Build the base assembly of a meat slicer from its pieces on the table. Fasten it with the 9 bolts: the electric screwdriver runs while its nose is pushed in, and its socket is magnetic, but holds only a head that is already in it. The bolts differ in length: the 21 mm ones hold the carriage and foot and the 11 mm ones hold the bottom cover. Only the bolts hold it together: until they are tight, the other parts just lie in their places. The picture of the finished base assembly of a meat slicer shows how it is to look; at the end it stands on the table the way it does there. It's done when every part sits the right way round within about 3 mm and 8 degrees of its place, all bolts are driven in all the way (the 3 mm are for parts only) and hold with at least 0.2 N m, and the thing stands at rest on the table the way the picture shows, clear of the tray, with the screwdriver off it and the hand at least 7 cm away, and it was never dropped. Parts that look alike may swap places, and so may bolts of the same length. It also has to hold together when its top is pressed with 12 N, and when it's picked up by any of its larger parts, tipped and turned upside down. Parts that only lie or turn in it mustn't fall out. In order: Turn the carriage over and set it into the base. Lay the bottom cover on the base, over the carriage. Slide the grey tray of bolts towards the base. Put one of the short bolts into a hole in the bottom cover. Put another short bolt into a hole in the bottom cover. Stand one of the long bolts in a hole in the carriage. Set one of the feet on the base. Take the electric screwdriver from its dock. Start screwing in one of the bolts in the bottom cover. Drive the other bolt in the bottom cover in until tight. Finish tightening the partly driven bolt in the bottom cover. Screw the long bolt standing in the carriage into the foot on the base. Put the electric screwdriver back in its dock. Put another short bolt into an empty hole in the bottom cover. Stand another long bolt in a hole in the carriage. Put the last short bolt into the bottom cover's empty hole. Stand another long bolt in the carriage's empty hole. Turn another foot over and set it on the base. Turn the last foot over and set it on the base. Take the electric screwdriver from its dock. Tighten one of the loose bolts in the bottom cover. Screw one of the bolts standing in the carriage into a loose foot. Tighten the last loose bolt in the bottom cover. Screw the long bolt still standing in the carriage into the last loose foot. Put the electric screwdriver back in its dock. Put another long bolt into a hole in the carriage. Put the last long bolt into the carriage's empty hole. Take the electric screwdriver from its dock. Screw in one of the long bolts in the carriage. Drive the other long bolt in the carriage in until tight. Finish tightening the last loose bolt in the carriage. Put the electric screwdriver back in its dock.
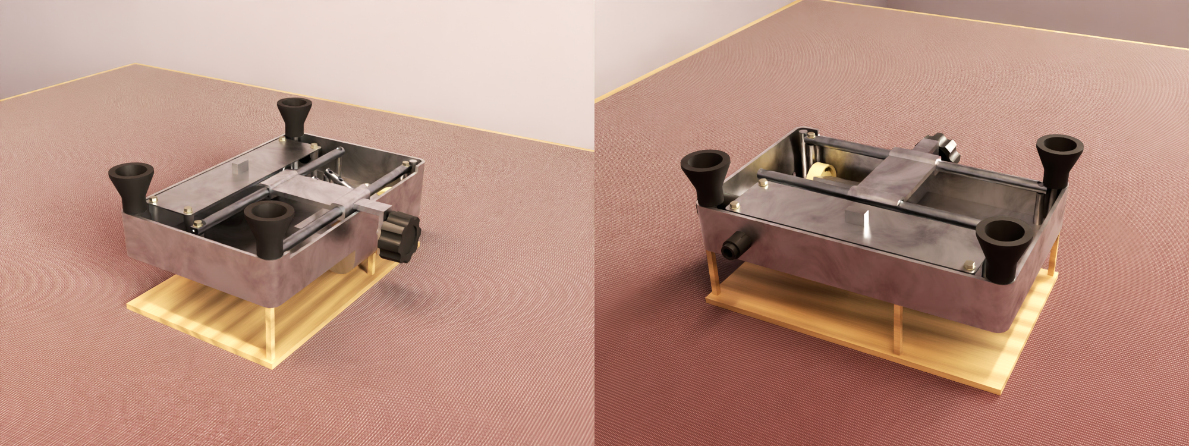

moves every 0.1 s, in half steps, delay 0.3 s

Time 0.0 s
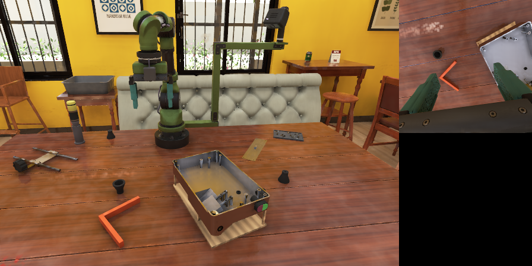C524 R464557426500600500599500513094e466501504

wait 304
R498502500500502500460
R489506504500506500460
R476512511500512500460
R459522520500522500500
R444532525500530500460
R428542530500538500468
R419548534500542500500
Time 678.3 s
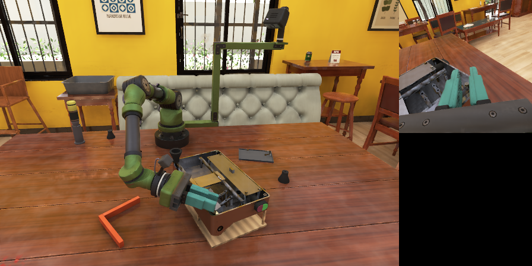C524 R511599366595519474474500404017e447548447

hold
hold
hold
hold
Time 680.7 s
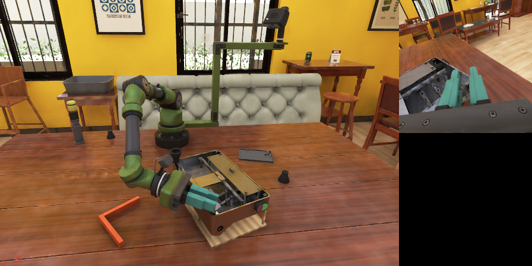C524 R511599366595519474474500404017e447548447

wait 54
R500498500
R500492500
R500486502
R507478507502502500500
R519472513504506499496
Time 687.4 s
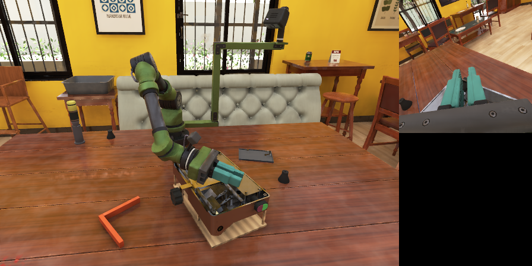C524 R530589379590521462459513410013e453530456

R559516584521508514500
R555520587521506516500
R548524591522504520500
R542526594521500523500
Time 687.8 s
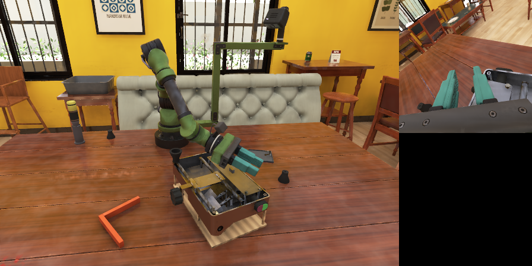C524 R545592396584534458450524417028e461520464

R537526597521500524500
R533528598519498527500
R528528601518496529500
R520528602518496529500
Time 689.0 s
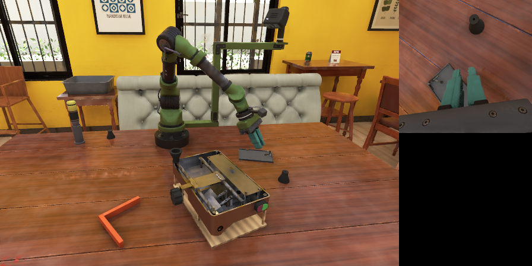C524 R561609463543589486438518423013e473511476

R472520587507490537500
R475518570506492531500
R483512548504494522500
R490506531503496514500
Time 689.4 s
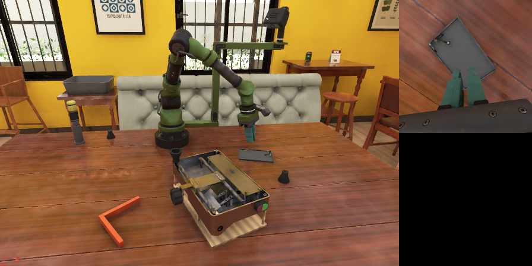C524 R556614485515599497442506419013e483513476

R494504513
hold
R500500500
hold
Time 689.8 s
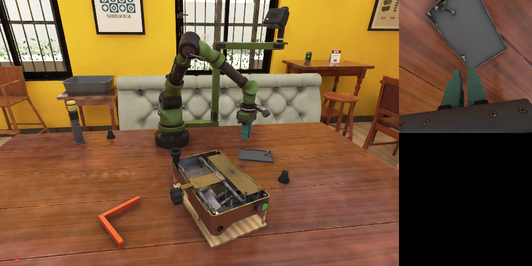C524 R553616495500600499445500417013e491515476

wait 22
R502504500
R506508497
R509516494500498500500
R515524491
R519528490
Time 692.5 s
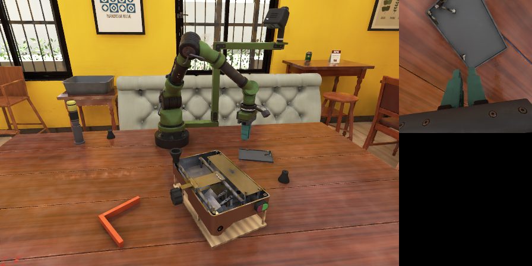C524 R553617495500600500445500417013e491516476

R518530488500498500500
R516530489
R513528491
R509524496
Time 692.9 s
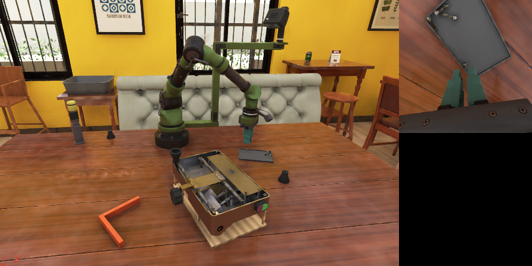C524 R556622493500600500446500416013e496519474

R504518499
R500512502
R500510500
hold
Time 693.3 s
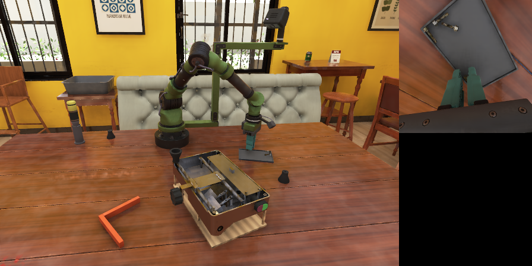C524 R559628492500600500446500416013e500524472

R500502500
hold
R500502500500500500497
hold
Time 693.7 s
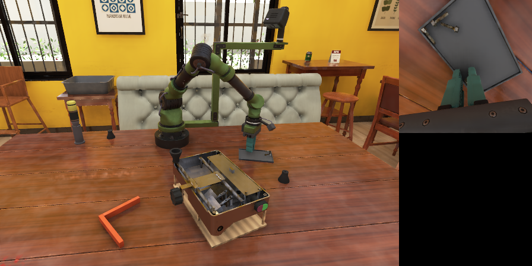C524 R559630492500600500446500416013e501525471

hold
hold
R500502500500500500497
hold
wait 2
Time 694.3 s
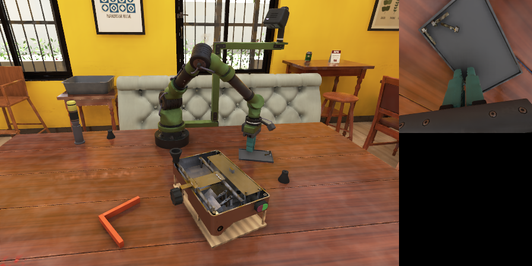C524 R559630492500600500446500416010e501525471

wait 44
R499502496
R500500492
R500500488
R499502486
R499500486
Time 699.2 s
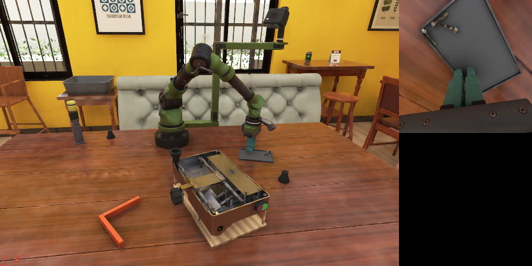C524 R559630491500600500446500416009e501525471

R500500488500500500504
hold
hold
hold
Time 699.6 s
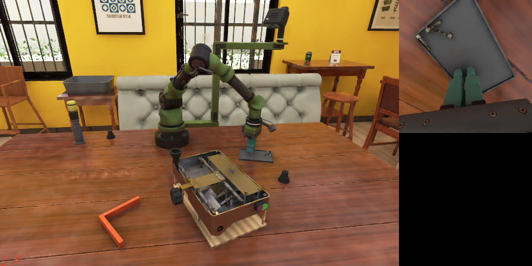C524 R559630488500600500446500416009e500525470

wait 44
R502502500
R502504498500502500500
R502504498500504500500
R502502498500504500500
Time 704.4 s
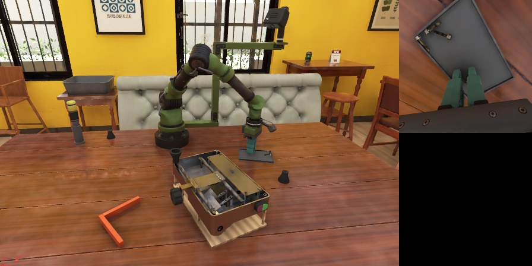C524 R559630488500600500446500416013e500525470

R500502498
hold
hold
R500500500500500500487
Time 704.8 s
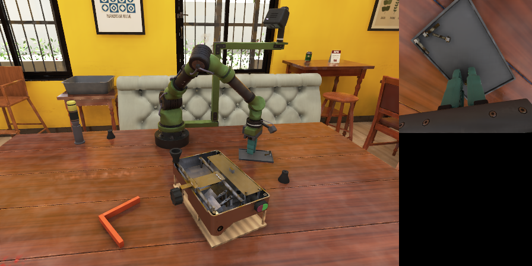C524 R559631488500600500444500417013e501526470

hold
hold
hold
hold
hold
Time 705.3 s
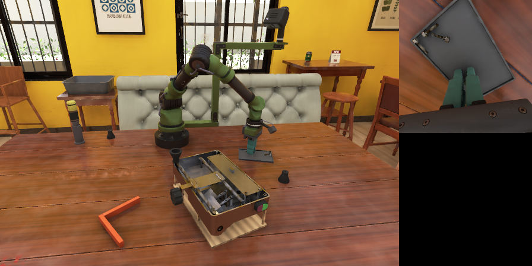C524 R559631487500600500444500417009e501526470

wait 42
R500500500500500500514
R500500500500500500505
hold
hold
hold
hold
hold
hold
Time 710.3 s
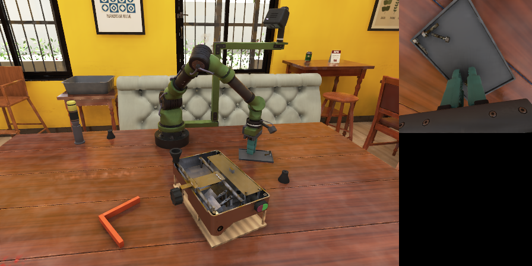C524 R559631487500600500444500417013e501526470

hold
hold
hold
hold
R498500500
R496500501500500500487
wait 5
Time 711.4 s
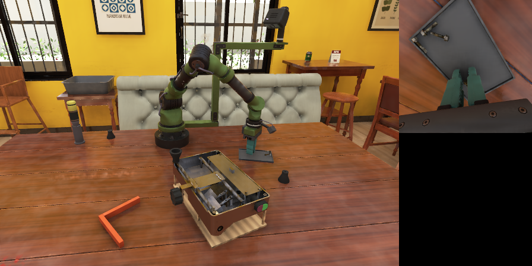C524 R559631488500600500444500417013e500525470

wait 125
R500494500
R500484498500502500500
R492472489497510496500
R484464479494520491500
R472454463487532486500
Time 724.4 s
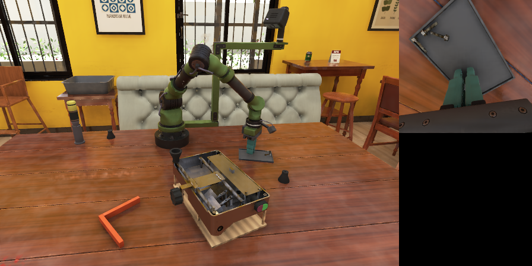C524 R559630488500600500444500417008e500525470

R461448444480546481500
R450448430473558479500
R442452422468564480500
R437454416464566482500
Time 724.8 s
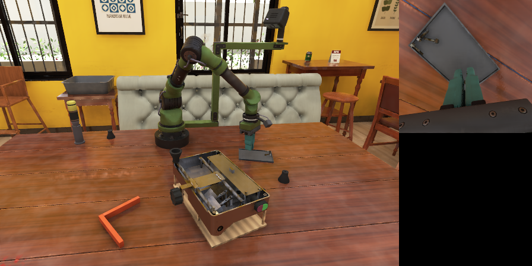C524 R555622483506600494432499426008e492517474

R433456417461568487500
R431458418460568491500
R431458418458568496500
R427460418458568504500
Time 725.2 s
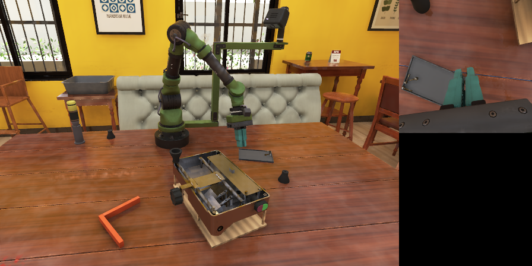C524 R543611466512593466406499466008e480504494

R426464421457568510500
R427470427460568514500
R428476432463566517500
R438486445471554518500
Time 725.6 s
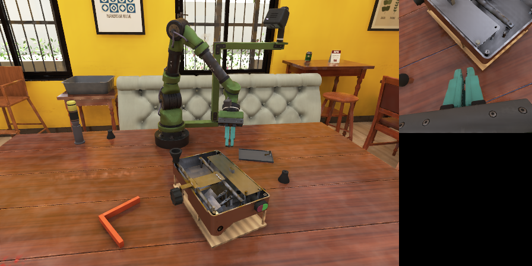C524 R527602448489577438401500517008e480503499

R453496458479542516500e537532450
R470504473486526511500
R485508487493514507500
R495506495
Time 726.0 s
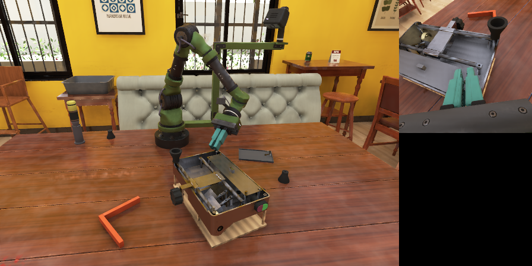C524 R511597433450556434420500561008e489508488

hold
hold
hold
hold
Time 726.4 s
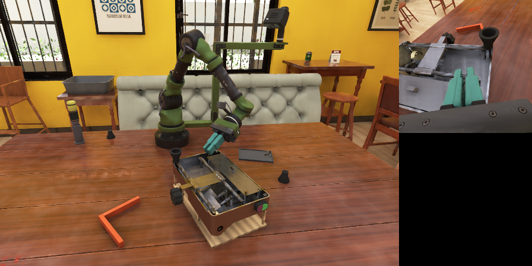C524 R507597429438548438430500571008e493513483

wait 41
R500502502
R500504502
R502506500
R502506500
R500506500
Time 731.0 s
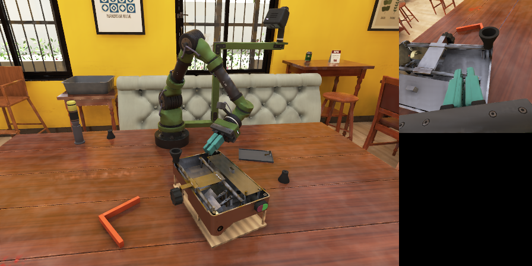C524 R507598430438548438429500571008e493513483

R500506500
R500508500
R500508500
hold
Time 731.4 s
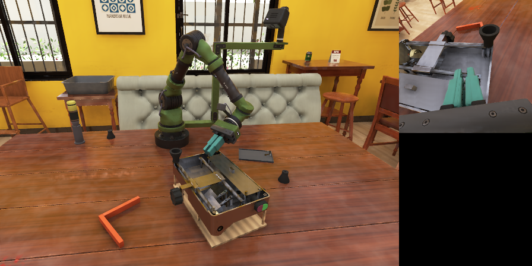C524 R507599430438548438429500571008e494513482

R498502500
R498502500
R498502500496500503500
R500500502488500511500
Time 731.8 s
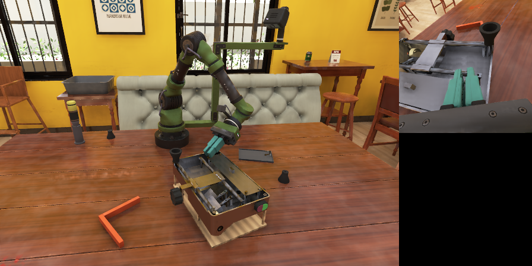C524 R507600429438548438429500571008e494514481

R500498502483502518500
R500500502481502520500
R500502502485500515500
R500500502
R500500500498500502500
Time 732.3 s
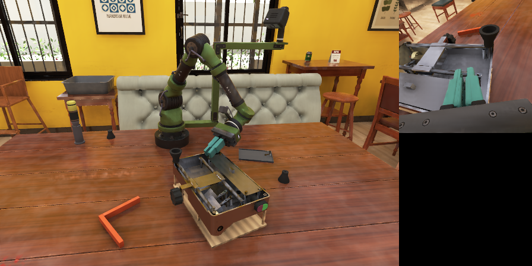C524 R507600430435539435429501571008e499516481

hold
hold
hold
hold
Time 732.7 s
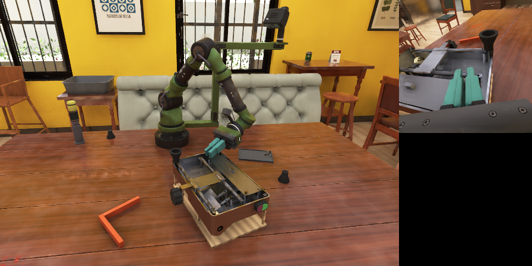C524 R508600430433530432429501571008e504519480

R500502500498500500500
R500502500498500502500
R500504500498500502515
R500504500498500502509
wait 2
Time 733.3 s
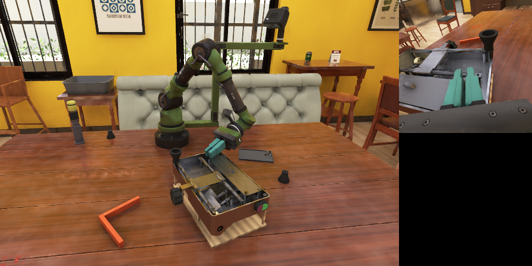C524 R508601430432529432429501571008e504520480

hold
hold
hold
hold
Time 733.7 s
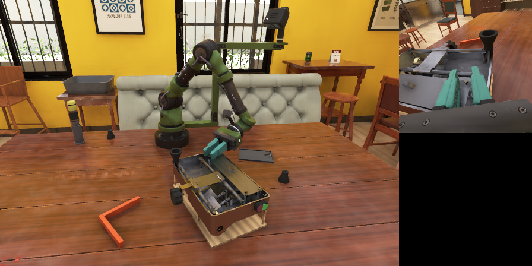C524 R508601430432527432429500571023e505521480

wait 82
R500498500
R500494500
R502488502
R510482510503502495500
R524478520508502490496
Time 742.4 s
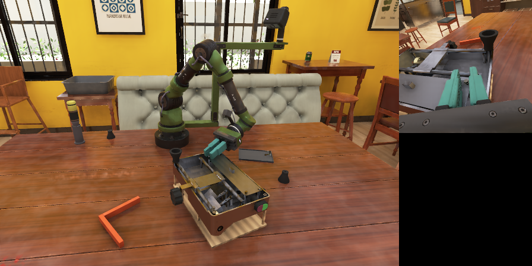C524 R508601430432528432429500571017e505521480

R543484534515504485500
R560496547522508477500
R575508559529510470500e492496500
R584516567532510465500
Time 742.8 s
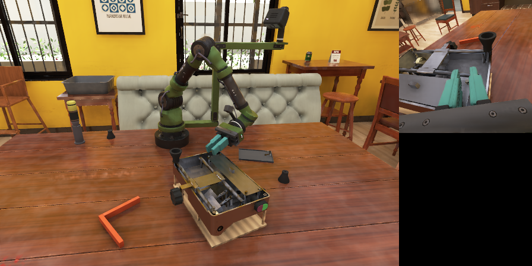C524 R511597432433532433430501571017e503518483

R589522570532512463500
R591526570530512464500
R591528570529510462500
R591530570529510462500
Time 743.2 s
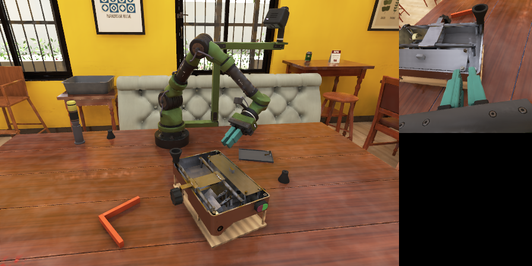C524 R526598445438559447435500576013e502516484

R591530568529512460500e509522472
R592532568529512460500
R592534568527510460500
R591534568525510461500
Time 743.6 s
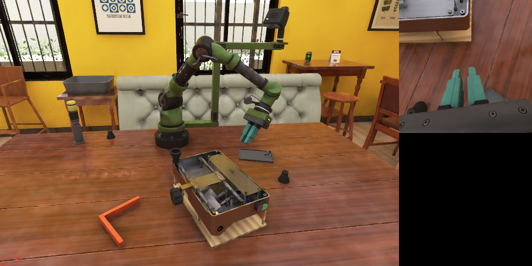C524 R547604461455583468442500581013e504519481

R581532562521510463500
R569530552518510468500
R550524537514506477500e506524478
R533518522509504484500
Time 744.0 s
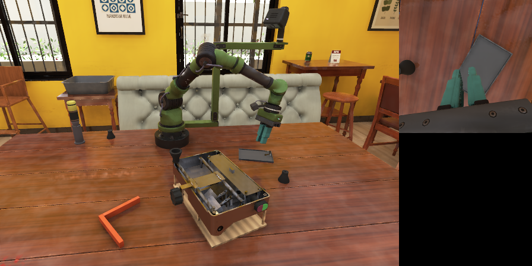C524 R567611475481598489448500586013e507525476

R516510509
hold
R500502500
hold
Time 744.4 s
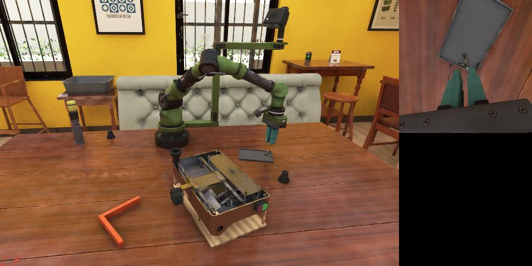C524 R579616484499600499453500588013e509530472

hold
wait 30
R496504499
R493512495
R486520492
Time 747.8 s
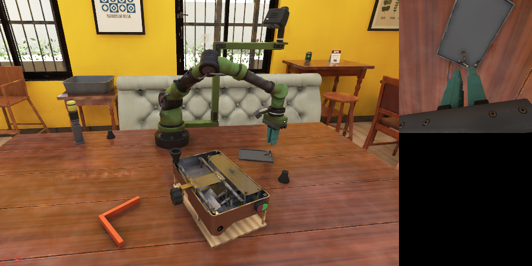C524 R580617484500600500453500588013e509530472

R482526489500498500500
R477530488
R477532488
R482530489
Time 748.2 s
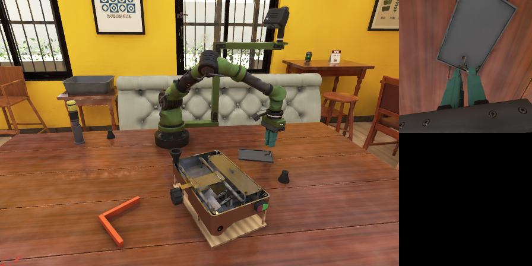C524 R577620483500600500453500588013e508530471

R486528492500498500500
R491524496
R495520497
R498514498
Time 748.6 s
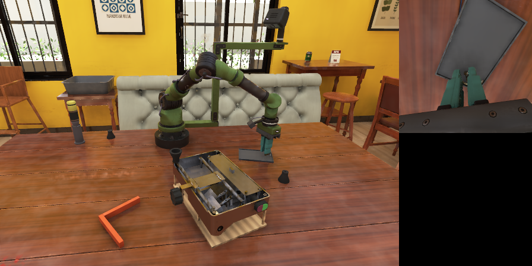C524 R573627481500600500452500588013e506531468

R500508502
hold
hold
R500500498500500500487
